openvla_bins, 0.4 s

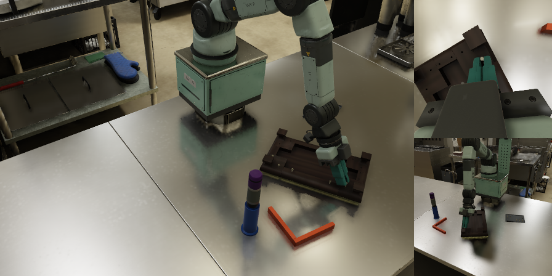R 397 123 1125, 37 89 29, -70 47 -54, 6. Camera 882, 0 -76 -65

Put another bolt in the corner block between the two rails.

128 130 129 128 128 128 0
